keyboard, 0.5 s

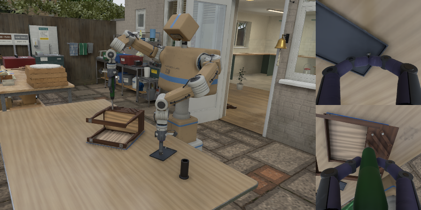R -290 356 1554, 1 100 1, 16 -1 99, 23, tips 0 -19 145, 0 20 146. L 38 631 1205, 0 100 -3, -1 -3 -100, 0, tips 0 7 129, 0 -6 129. Base. Camera 654, 1 28 96, 100 -4 0

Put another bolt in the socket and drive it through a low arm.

R> x15
